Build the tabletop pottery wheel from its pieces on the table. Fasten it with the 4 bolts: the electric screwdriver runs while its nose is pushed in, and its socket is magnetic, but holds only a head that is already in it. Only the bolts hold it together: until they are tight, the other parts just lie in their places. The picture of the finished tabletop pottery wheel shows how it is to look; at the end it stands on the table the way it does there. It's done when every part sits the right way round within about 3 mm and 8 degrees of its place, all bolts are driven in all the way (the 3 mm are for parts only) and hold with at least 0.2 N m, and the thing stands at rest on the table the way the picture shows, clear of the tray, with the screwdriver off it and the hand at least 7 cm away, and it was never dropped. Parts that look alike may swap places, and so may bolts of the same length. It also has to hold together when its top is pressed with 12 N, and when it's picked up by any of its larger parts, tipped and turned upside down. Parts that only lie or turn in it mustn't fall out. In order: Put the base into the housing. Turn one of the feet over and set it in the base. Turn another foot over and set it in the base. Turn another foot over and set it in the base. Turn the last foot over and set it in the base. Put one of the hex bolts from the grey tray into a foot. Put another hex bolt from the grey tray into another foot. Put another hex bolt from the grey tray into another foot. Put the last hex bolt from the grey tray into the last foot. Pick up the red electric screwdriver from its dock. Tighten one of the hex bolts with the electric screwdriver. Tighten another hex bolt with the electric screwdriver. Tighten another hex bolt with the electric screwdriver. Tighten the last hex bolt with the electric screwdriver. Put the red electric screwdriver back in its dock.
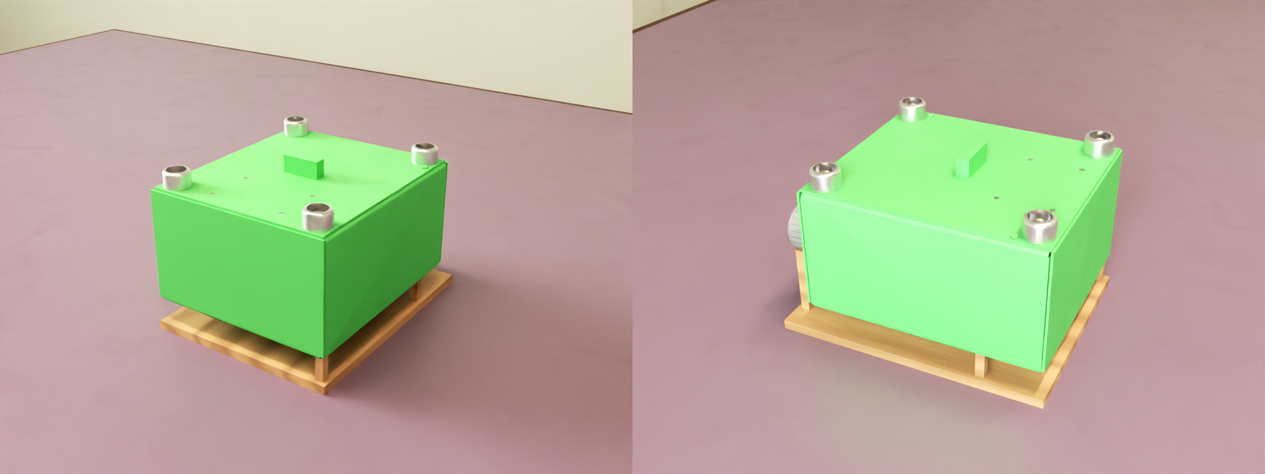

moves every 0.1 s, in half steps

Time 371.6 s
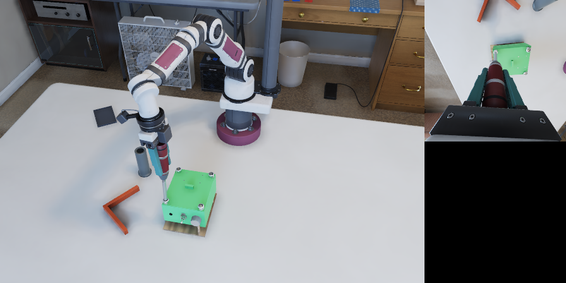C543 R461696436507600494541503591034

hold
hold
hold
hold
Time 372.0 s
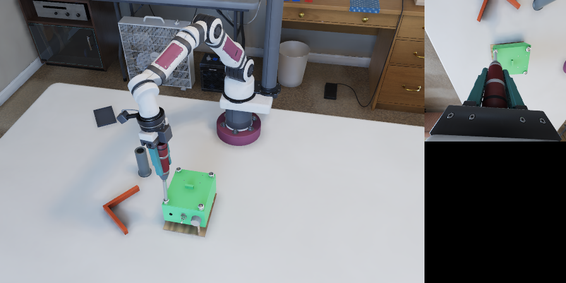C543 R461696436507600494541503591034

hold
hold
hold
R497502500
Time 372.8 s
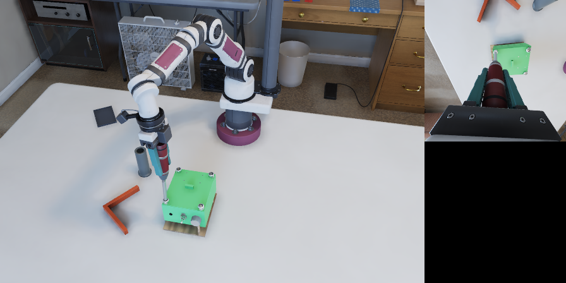C543 R461696436507600494541503591034

hold
hold
hold
hold
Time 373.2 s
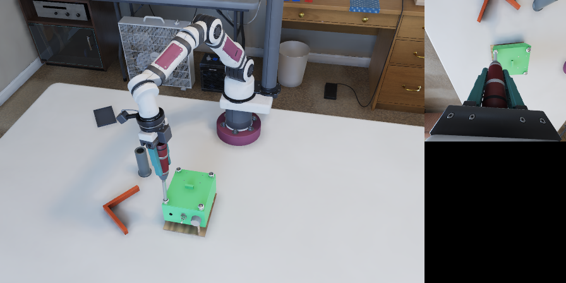C543 R461696436507600494541503591034

hold
hold
hold
hold
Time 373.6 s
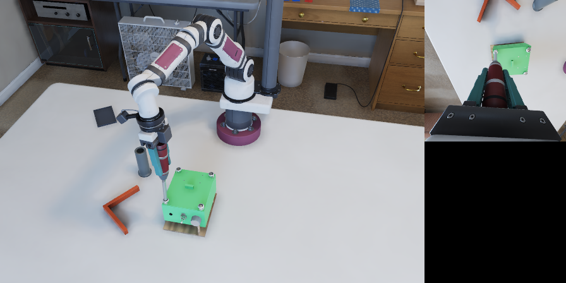C543 R461696436507600494541503591034

hold
hold
hold
hold
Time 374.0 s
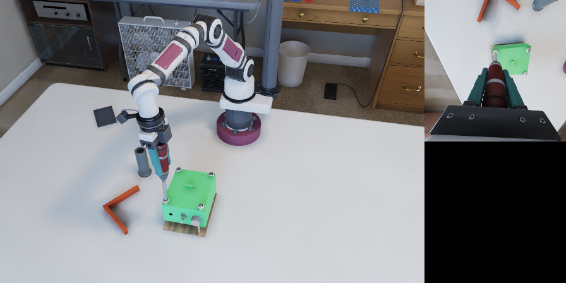C543 R461696436507600494541503591034

hold
R503504500
R503506500500500500500
R502506501
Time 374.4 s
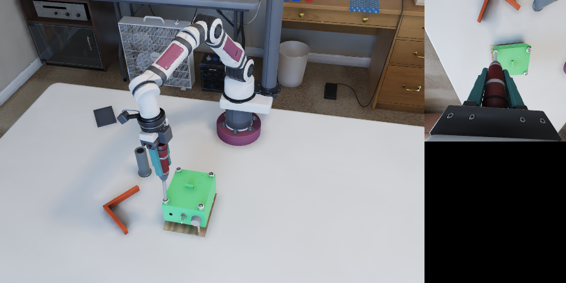C543 R461696436506600494541503591034

R502506501
hold
hold
R500500500
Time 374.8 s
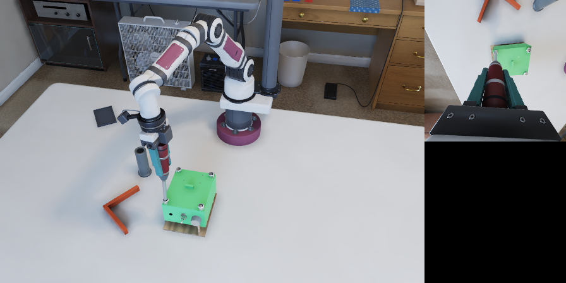C543 R461696436506600494541503591034

R502498501
hold
hold
R501502498
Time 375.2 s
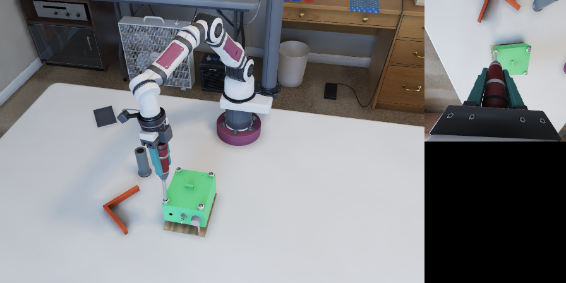C543 R461696436506600493541503591034

hold
hold
R502502501
hold
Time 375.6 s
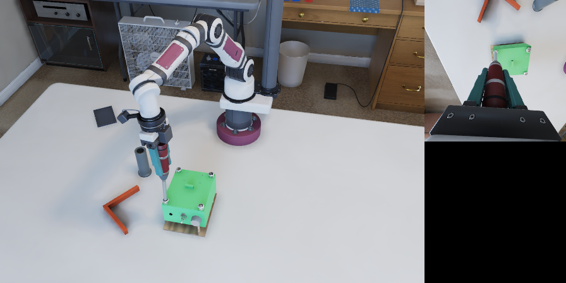C543 R461696436506600494541503591034

hold
hold
hold
hold
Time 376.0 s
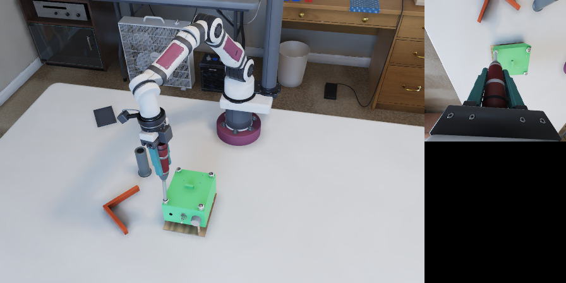C543 R461696436506600494541503591034

hold
hold
hold
hold
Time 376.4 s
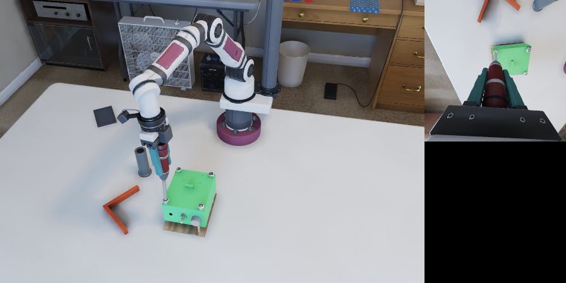C543 R461696436506600494541503591034

hold
R503500500500500500500
hold
R504500498
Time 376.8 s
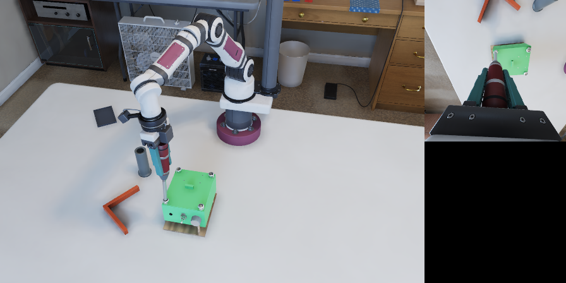C543 R461696436505600494541504591034

hold
hold
hold
hold
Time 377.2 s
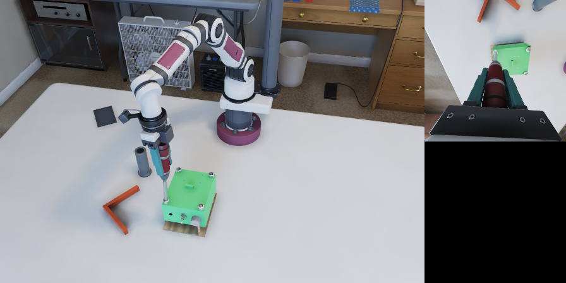C543 R462696436506600494541503591034

hold
hold
R500502500
hold
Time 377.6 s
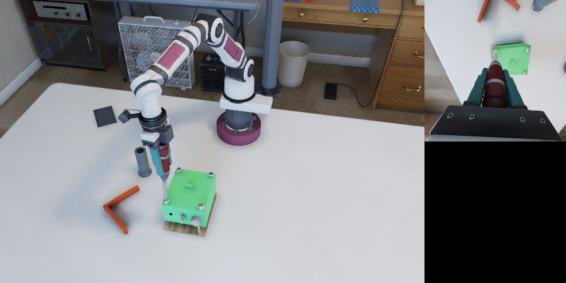C543 R461696436505600494541503591034

R500502500
hold
R500504500
hold
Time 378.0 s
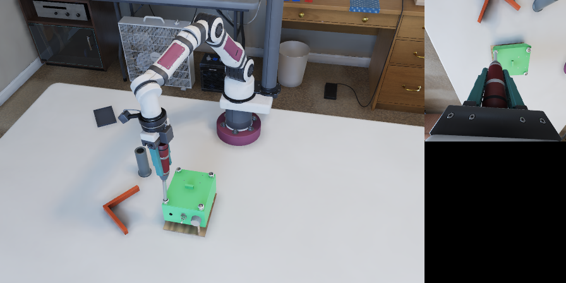C543 R461696436505600494541504591034

hold
hold
hold
hold
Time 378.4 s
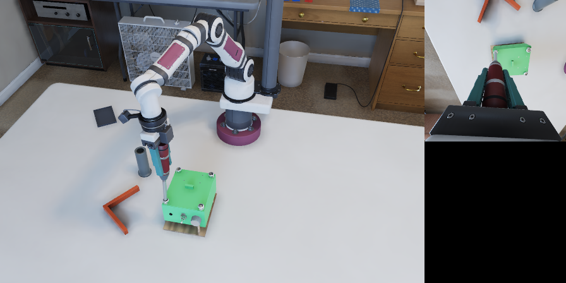C543 R461696436505600494541504591034

hold
hold
hold
hold
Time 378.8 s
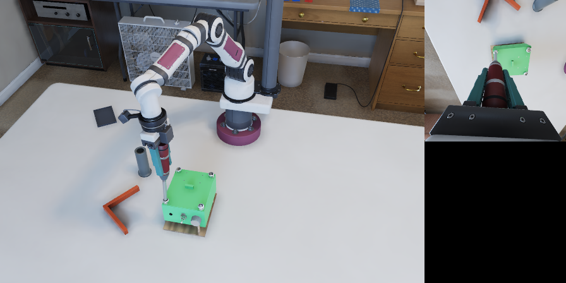C543 R461696436505600494541504591034

hold
hold
hold
hold
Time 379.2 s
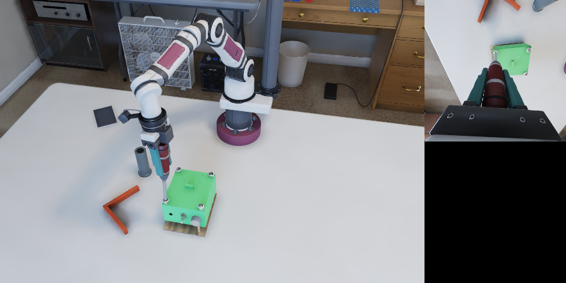C543 R461696436505600494541504591034

hold
hold
hold
R503500500500500500500
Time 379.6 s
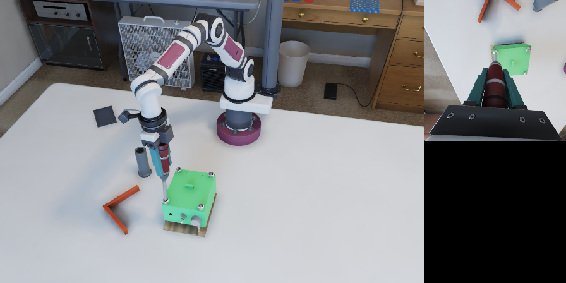C543 R461696436505600494541504591034

R506500499
hold
hold
hold
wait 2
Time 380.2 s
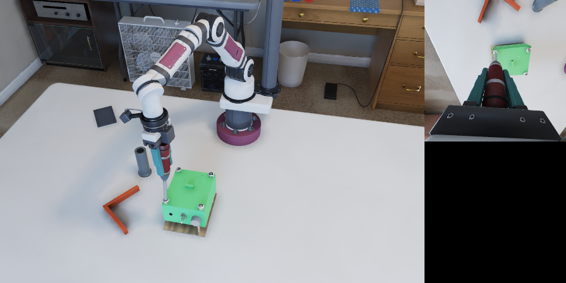C543 R462696436504600494541504591034

hold
hold
hold
R498500499
R498502499
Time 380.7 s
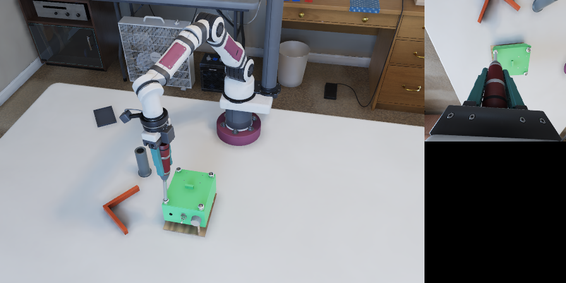C543 R462696436504600494541504591034

R500502500
hold
hold
hold
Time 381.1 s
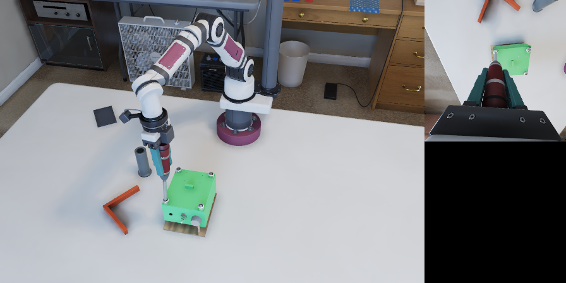C543 R462696436505600494541504591034

hold
hold
hold
hold
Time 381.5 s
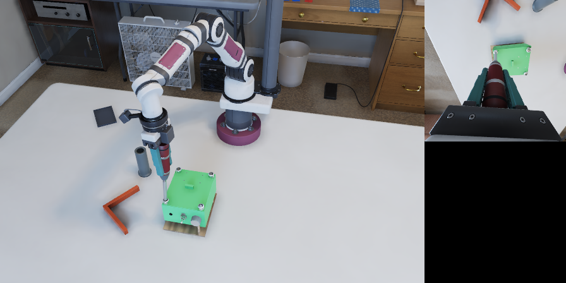C543 R462696436505600494541504591034

hold
hold
hold
hold
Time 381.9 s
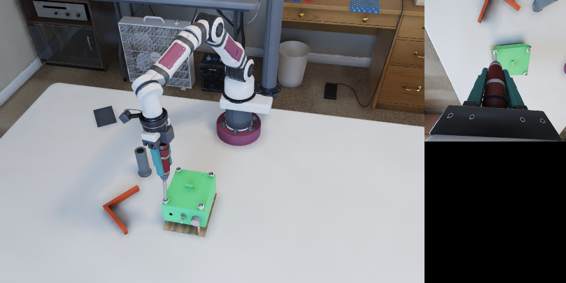C543 R462696436505600494541504591034

hold
hold
hold
hold
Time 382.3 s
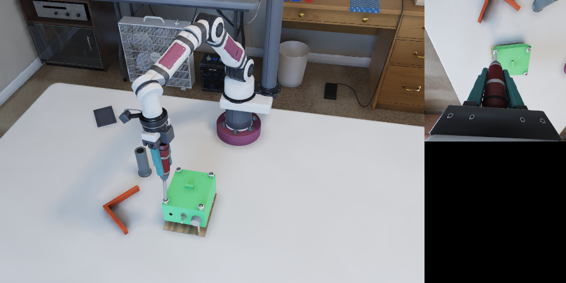C543 R462696436505600494541504591034

R500500500
R500496500500500500500
R501494498
R501490498
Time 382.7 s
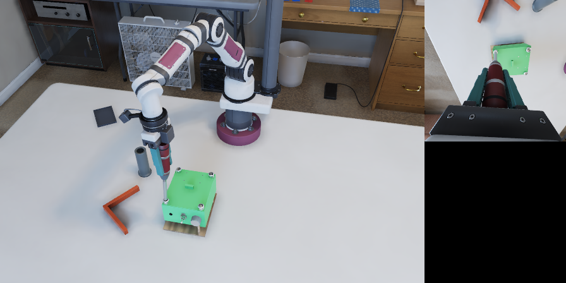C543 R462696436505600494541504591034

R500490500
R499488502
R499490502
R500492500
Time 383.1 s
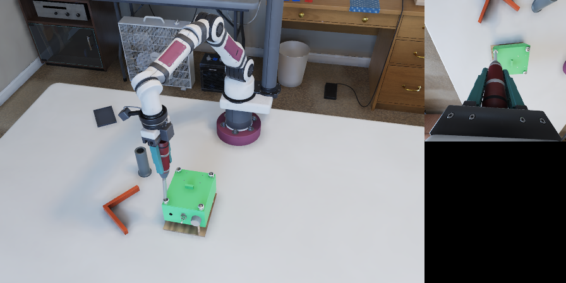C543 R462694436505600494541504591034

R498494499
R498494499
hold
hold
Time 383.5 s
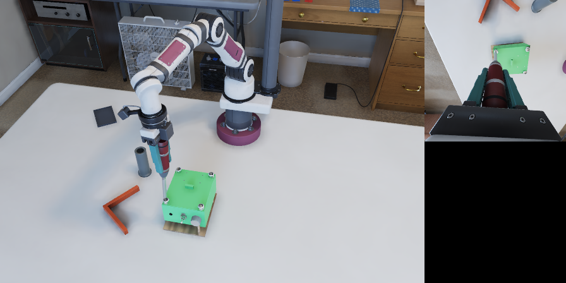C543 R461693436505600494541504591034

hold
hold
hold
hold
hold
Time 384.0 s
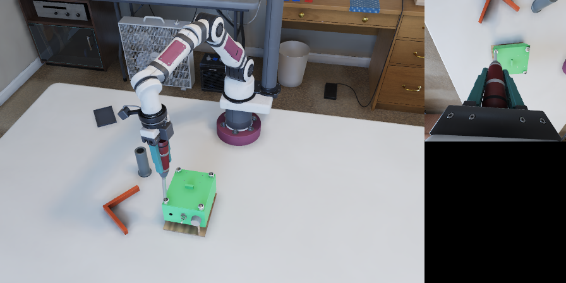C543 R462693436505600494541504591034

hold
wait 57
R500502500
R499508502
R497508500
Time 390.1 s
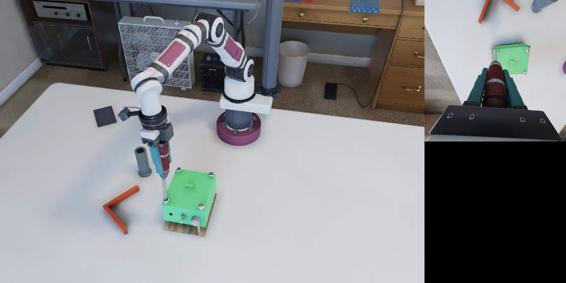C543 R461694436505600494541504591034

R498506499
R500504500
R500502500
R500502500
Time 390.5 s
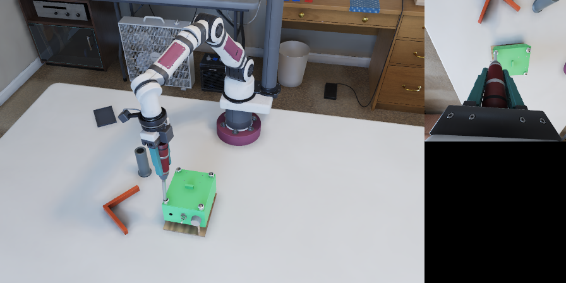C543 R461696436505600494541504591034

R500504500
R502502501
hold
R503502500
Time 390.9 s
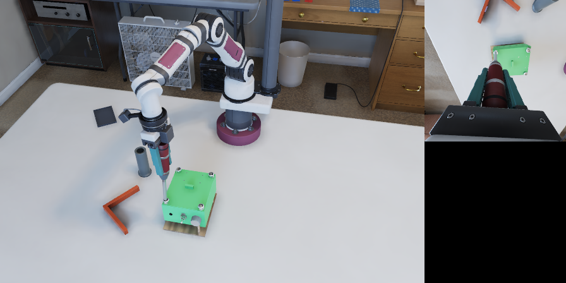C543 R461696436505600494541504591034

R503502500
R503502500
R503502500
hold
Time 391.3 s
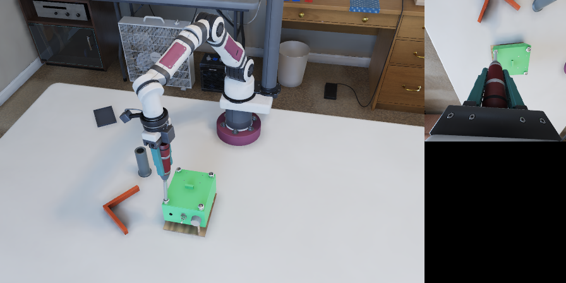C543 R462696436504600494541504591034

R502502501
hold
hold
R500502500
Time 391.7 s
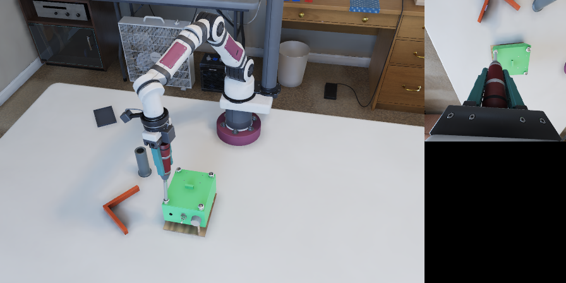C543 R462696436504600494541504591034

R497502500
R497504500
hold
hold
